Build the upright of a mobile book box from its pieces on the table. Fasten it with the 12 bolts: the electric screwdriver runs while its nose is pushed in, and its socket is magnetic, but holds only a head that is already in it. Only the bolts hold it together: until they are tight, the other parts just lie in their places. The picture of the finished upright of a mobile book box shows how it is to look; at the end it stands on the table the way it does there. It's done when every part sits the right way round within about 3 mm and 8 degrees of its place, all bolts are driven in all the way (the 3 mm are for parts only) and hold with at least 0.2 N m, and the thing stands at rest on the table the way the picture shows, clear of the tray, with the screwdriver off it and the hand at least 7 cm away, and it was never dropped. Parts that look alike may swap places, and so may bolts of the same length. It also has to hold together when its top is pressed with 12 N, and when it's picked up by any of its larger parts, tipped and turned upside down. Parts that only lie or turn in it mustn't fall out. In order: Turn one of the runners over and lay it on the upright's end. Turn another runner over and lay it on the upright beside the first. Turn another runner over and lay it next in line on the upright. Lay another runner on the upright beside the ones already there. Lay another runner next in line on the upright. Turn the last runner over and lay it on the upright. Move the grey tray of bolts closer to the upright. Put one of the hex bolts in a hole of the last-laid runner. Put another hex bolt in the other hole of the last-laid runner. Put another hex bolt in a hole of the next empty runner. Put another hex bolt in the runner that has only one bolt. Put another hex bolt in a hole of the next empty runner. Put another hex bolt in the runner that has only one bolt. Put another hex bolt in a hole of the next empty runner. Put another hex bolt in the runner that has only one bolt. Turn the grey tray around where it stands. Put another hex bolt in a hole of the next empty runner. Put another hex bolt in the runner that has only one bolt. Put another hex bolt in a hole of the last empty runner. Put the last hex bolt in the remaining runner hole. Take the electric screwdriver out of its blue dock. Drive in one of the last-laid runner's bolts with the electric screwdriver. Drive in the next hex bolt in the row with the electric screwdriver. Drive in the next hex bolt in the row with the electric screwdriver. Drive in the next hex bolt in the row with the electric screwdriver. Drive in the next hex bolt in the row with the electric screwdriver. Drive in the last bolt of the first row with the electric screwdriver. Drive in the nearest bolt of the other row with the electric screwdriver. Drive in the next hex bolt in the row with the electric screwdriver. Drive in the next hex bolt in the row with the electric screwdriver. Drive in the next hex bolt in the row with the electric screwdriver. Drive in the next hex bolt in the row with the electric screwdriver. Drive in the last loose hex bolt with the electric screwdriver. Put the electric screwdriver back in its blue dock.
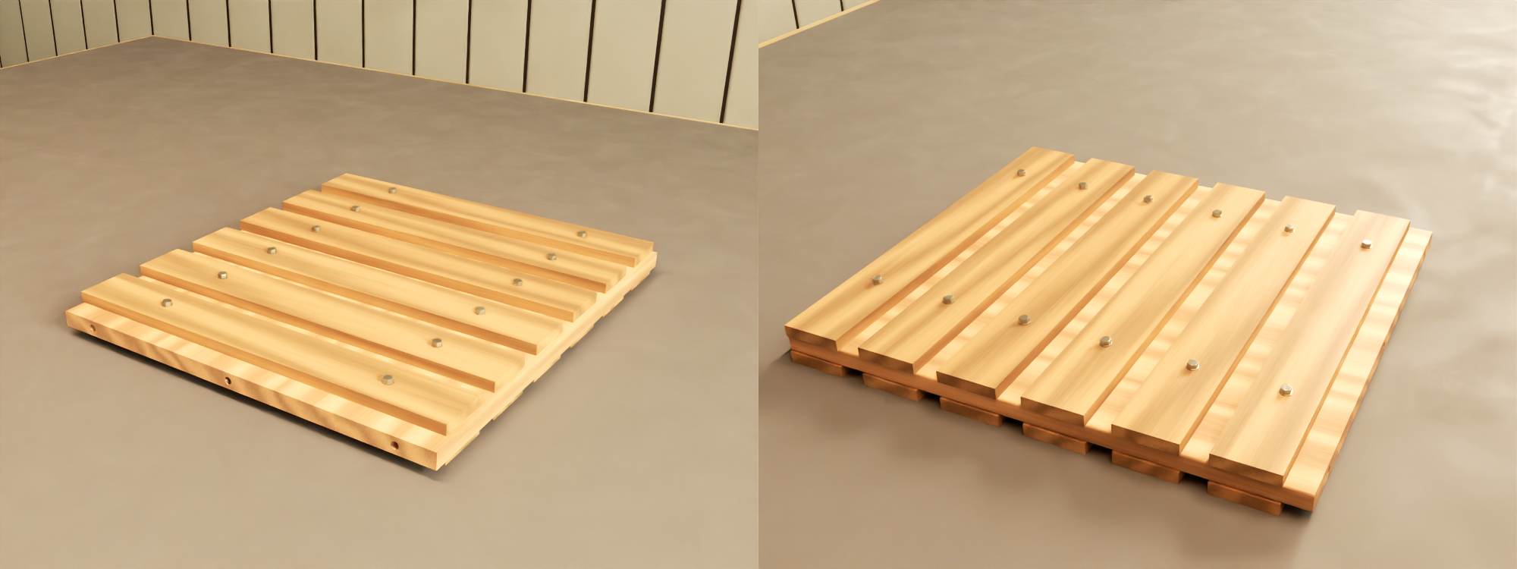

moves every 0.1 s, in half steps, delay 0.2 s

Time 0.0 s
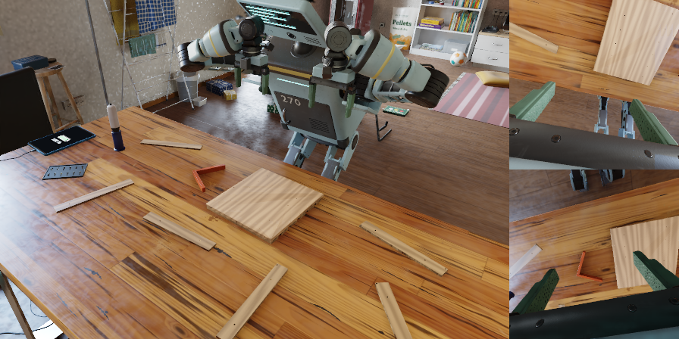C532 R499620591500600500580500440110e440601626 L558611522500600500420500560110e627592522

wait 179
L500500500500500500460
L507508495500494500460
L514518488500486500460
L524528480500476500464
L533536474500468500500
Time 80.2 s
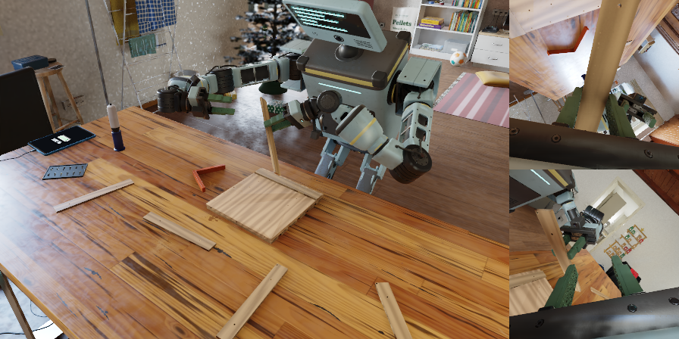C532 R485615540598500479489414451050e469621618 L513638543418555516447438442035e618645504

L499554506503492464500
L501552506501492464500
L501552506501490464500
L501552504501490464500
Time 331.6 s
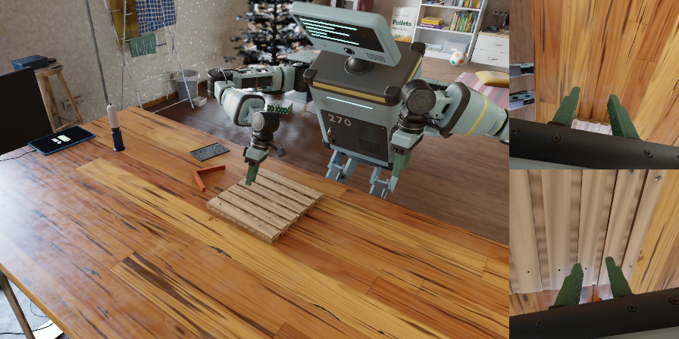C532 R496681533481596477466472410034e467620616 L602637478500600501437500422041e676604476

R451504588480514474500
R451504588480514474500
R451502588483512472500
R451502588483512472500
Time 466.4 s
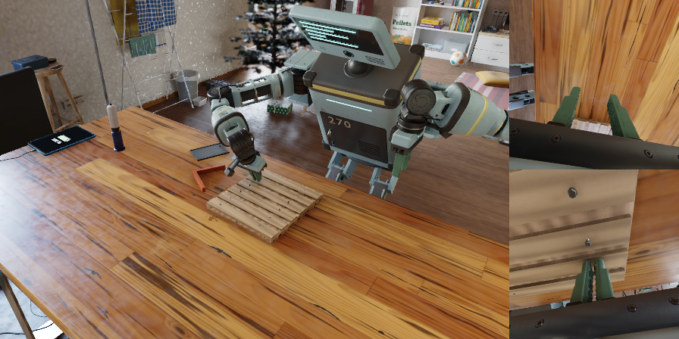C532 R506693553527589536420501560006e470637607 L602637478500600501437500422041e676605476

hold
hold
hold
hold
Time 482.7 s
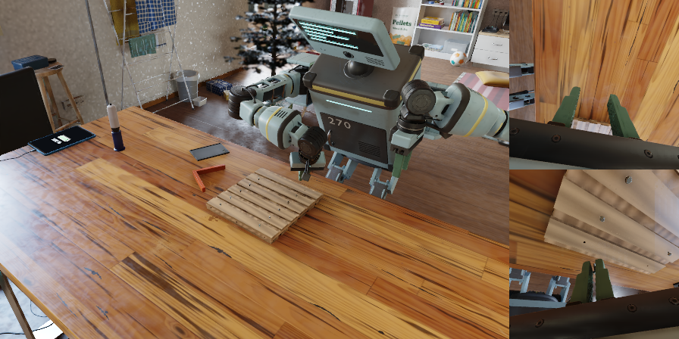C532 R546683537497590544400499494006e494624566 L602637478500600501437500422041e676605476

R502522498
hold
hold
R500500500
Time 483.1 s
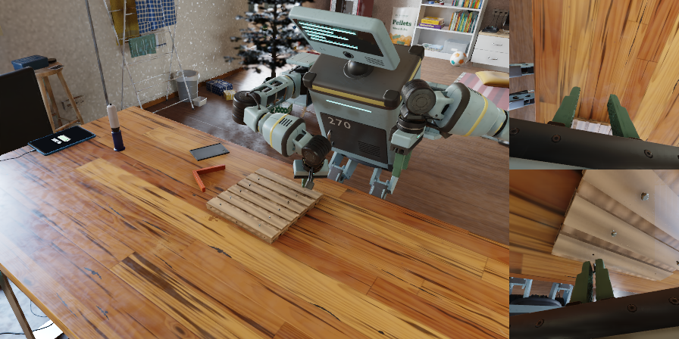C532 R548688536497590544400499494006e495627565 L602637478500600501437500422041e676605476

hold
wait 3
R500504500
R500508500
R500510500
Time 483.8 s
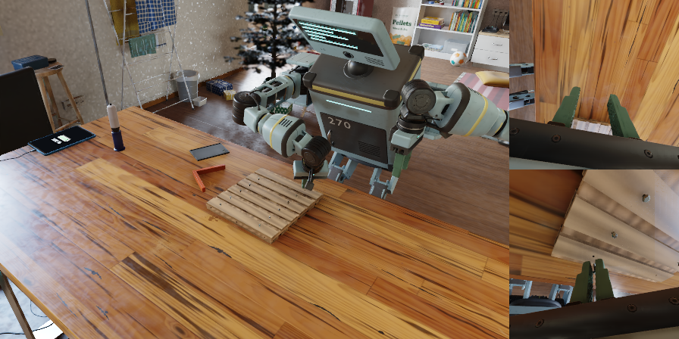C532 R548689536497590544400499494006e495627565 L602637478500600501437500422041e676605476

R500512500
R500510500
R500508500
R500506500
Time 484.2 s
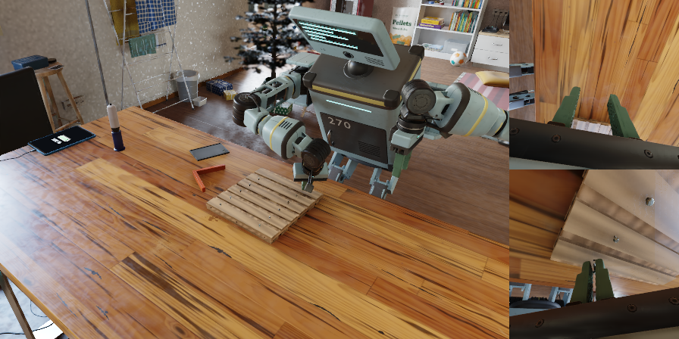C532 R548691536497590544400499494006e495629565 L602637478500600501437500422041e676605476

R500504502
R500504502
hold
R500504500
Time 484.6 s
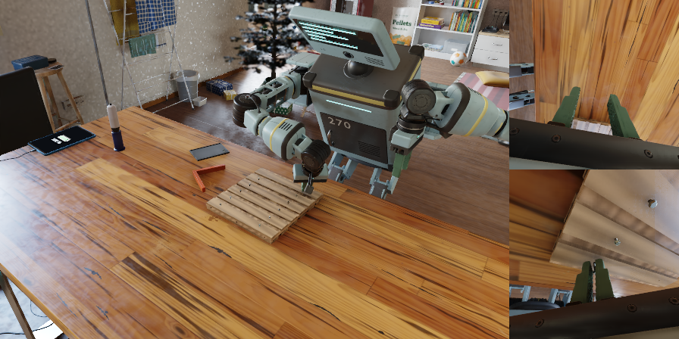C532 R548692536497590544400499494006e495629565 L602637478500600501437500422041e676605476

hold
R500506500
R500508498
R500500500
hold
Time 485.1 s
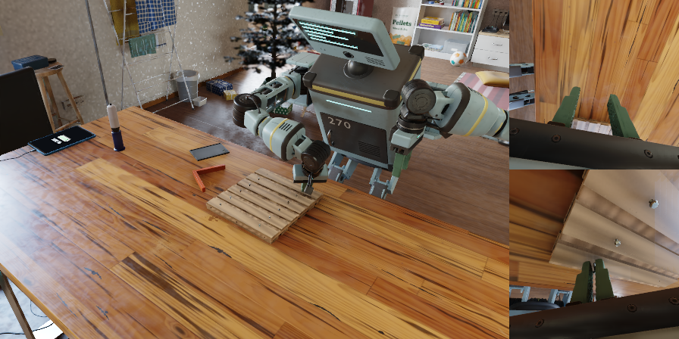C532 R548692536497590544400499494006e495629565 L602637478500600501437500422041e676605476

hold
R500500500
hold
hold
hold
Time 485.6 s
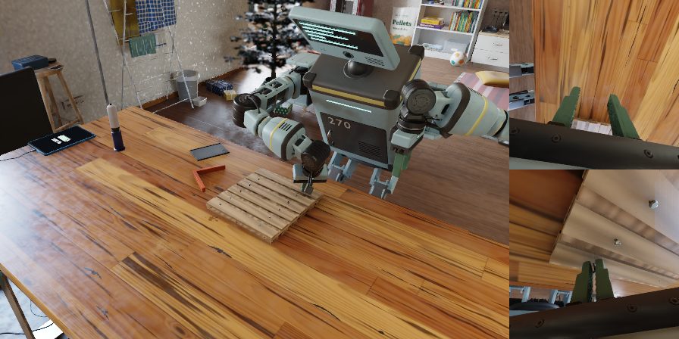C532 R548692536497590544400499494006e495629565 L602637478500600501437500422041e676605476

R500498500
R500496500
R500496498
hold
R500502500
hold
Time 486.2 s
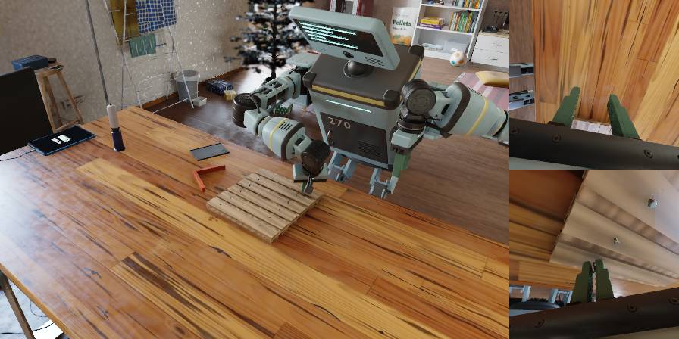C532 R548692535497590544400499494006e495629565 L602637478500600501437500422041e676605476

R500504500
R500504500
R500504500
R500504500
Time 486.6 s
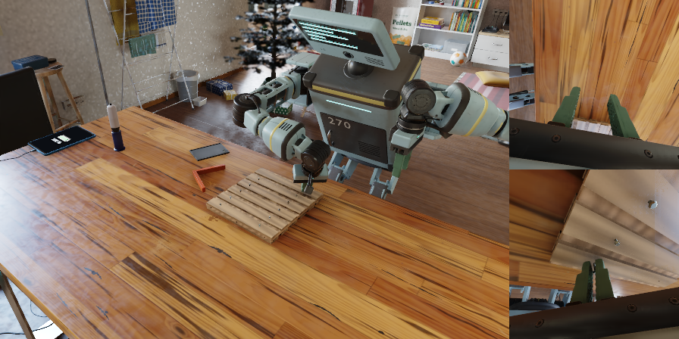C532 R548692535497590544400499494006e495629565 L602637478500600501437500422041e676605476

R500504500
hold
hold
hold
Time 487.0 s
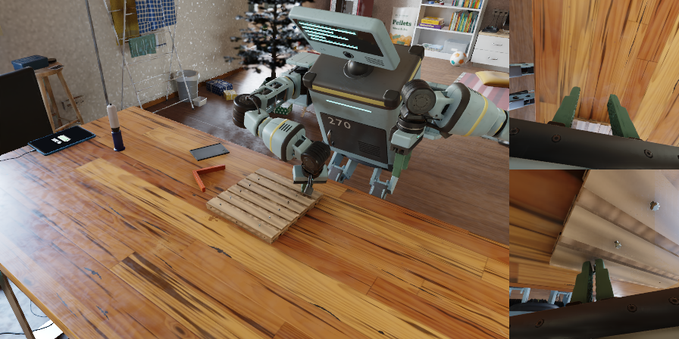C532 R548693536497590544400499494006e495630565 L602637478500600501437500422041e676605476

hold
R500500500500500500514
R500500500500500500508
hold
hold
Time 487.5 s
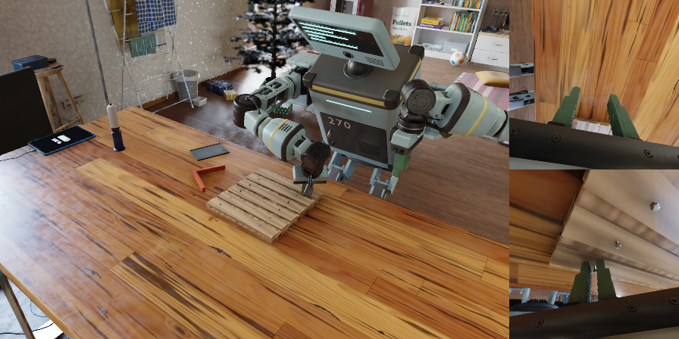C532 R548693536497590544400499494014e495630565 L602637478500600501437500422041e676605476

hold
hold
hold
hold
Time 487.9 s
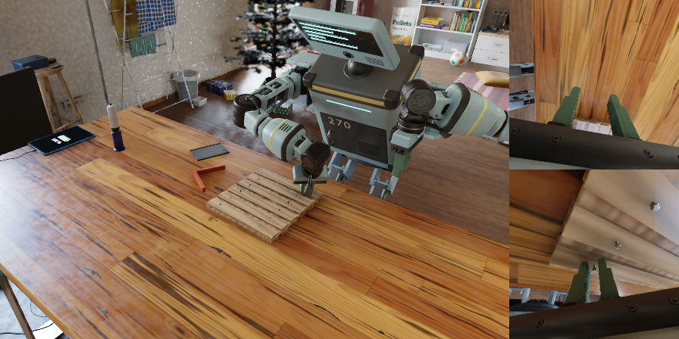C532 R548693536497590544400499494014e495630565 L602637478500600501437500422041e676605476

hold
hold
hold
hold
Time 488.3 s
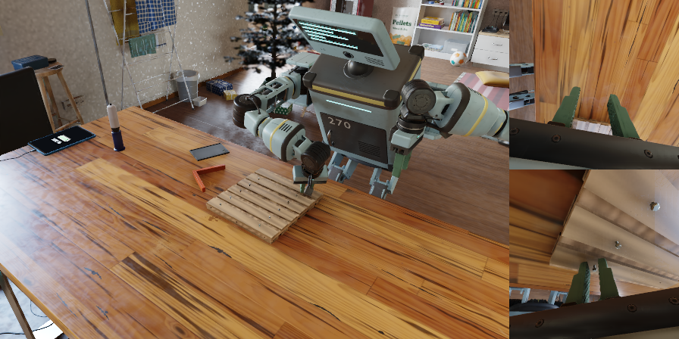C532 R548693536497590544400499494014e495630565 L602637478500600501437500422041e676605476

hold
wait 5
R500496500
R500476500
R497454504500500500520
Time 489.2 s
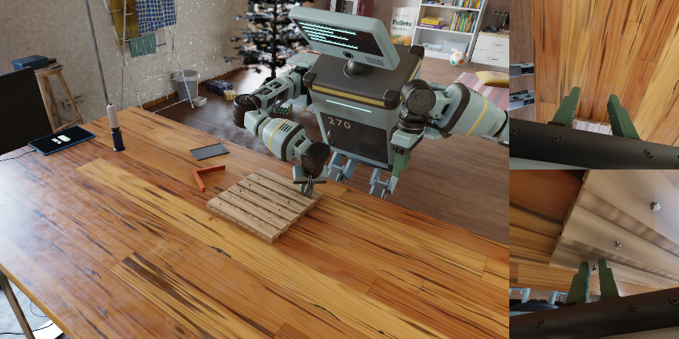C532 R548693536497590544400499494014e495630565 L602637478500600501437500422041e676605476

R489442514501498496500
R484446521500498488500
R484464521498496477500
R488484518498494469500
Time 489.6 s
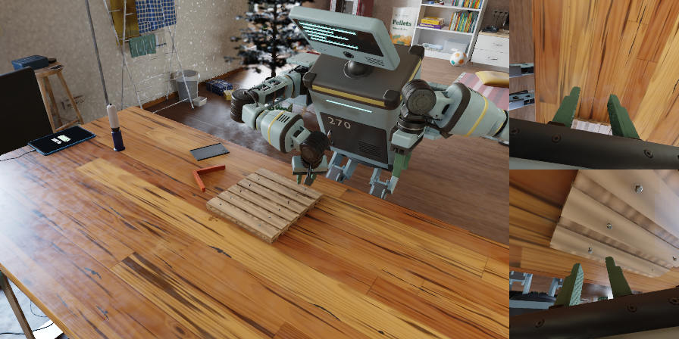C532 R545681539502590543400505493034e491625568 L602637478500600501437500422041e676605476

R490494521498494465500
R488498522496494465500
R483500525494494464500
R481500527493494464500
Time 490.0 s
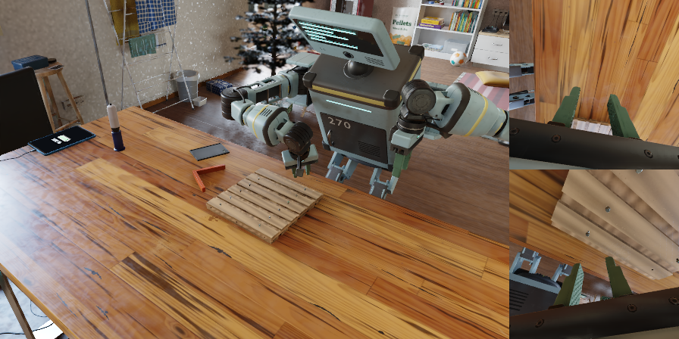C532 R543679543520588542405527488034e482629578 L602637478500600501437500422041e676605476

R483500527492494466500
R481500527492494466500
R481498527490494466500
R481498527488496465500
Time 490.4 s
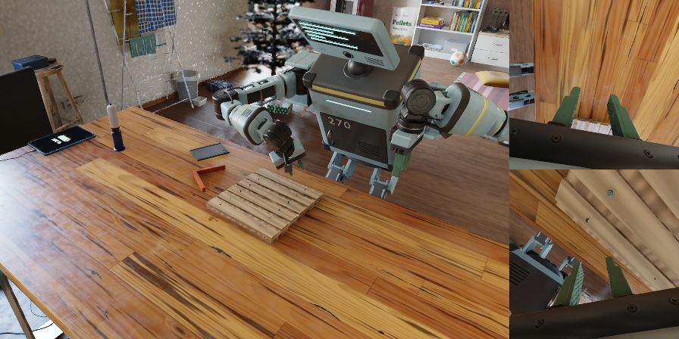C532 R539679548541583538416551482034e475635592 L602637478500600501437500422041e676605476

R481498527488496467500
R478498528488496467500
R478498528486498467500
R478500528484500468500e489512571
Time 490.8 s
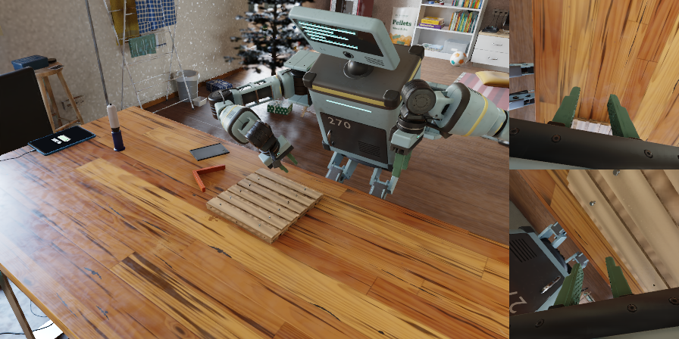C532 R535679554560573533432568474034e470641607 L602637478500600501437500422041e676605476

R476498532483504472500
R471498535481510472500
R469500535479512474500
R469498535476512475500
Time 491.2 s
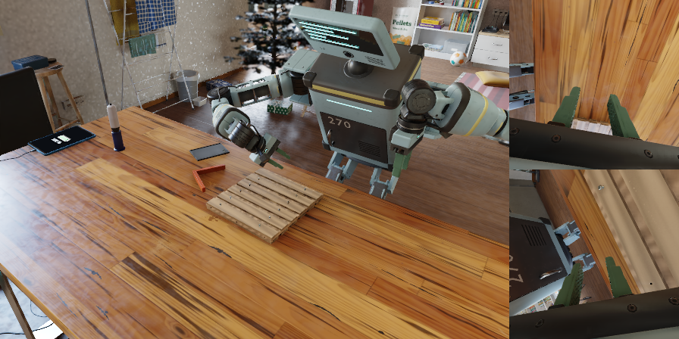C532 R529678561576561521447578466034e468643624 L602637478500600501437500422041e676605476

R469498535478512476500
R467498533478514476500
R467496533476514475500
R465496534476514477500
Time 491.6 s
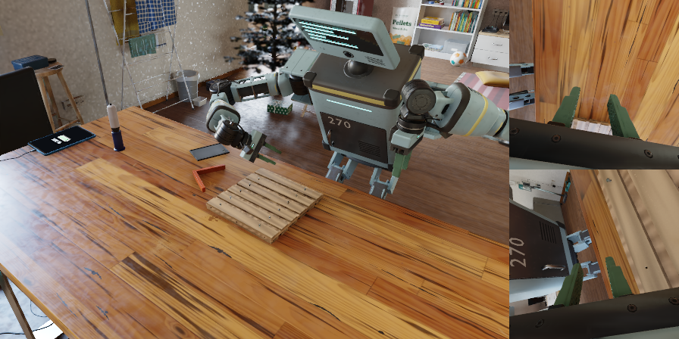C532 R522678569588548504458580457034e469643643 L602637478500600501437500422041e676605476

R465498534475514479500
R465496534477516481500
R460500539477520492500
R453502542475526501500
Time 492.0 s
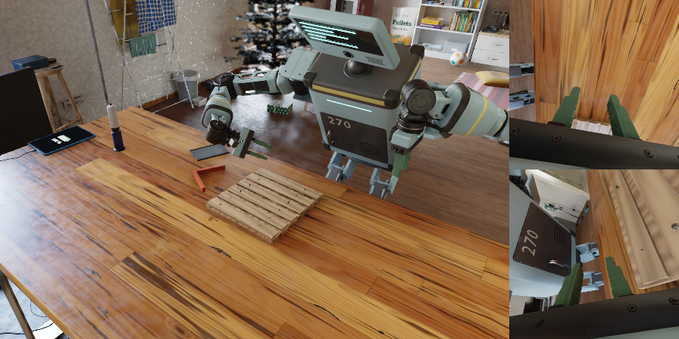C532 R514677577593531483465576446034e472639658 L602637478500600501437500422041e676605476

R453502544476528508500
R451502544478526508500
R449502545478526508500
R449502545478528510500
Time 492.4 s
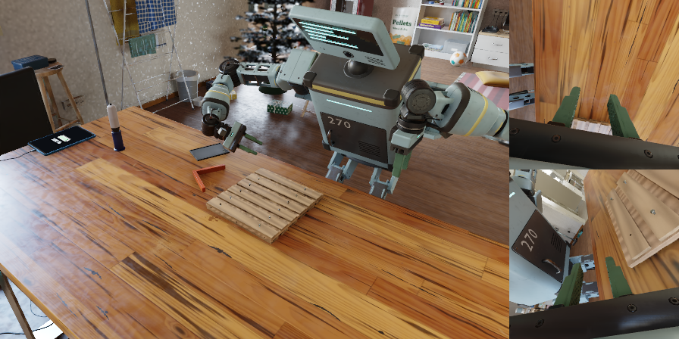C532 R505677585587531462452565442034e478627672 L602637478500600501437500422041e676605476

R449502543479526512500e531454540
R449502543481524515500
R451504544484520521500
R453508544491514529500
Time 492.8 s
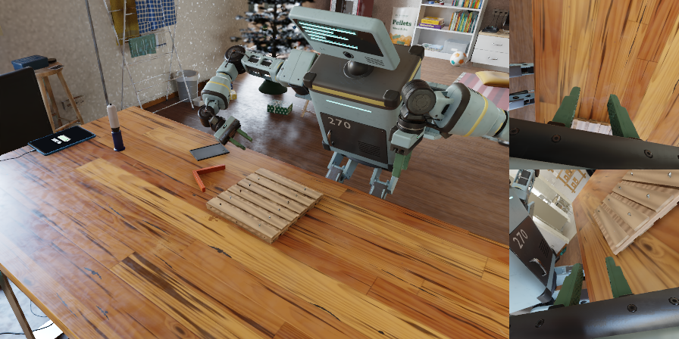C532 R493678595575531441435551444034e484616681 L602637478500600501437501422041e675606475

R453508544494512533500
R455508542496510534500
R455506542496510534500
R458508541495508536500
